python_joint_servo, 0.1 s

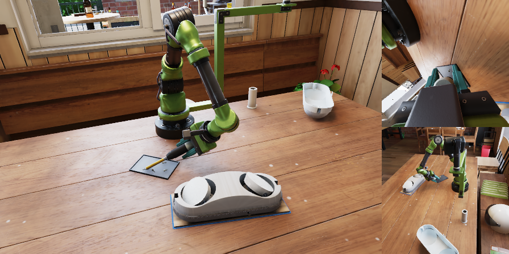R joints 4 34 19 117 -57 92 -107, 243 -27 56, -55 -47 -69, 68 22 -70, 35. Camera 967 -203 556, -84 24 -49, 30 95 -5
arm.servo_j([0.068, 0.601, 0.328, 2.047, -0.989, 1.610, -1.874])
arm.gripper.move(0.035)

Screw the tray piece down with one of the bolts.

arm.servo_j([0.078, 0.598, 0.319, 2.052, -0.998, 1.603, -1.882])
arm.gripper.move(0.000)
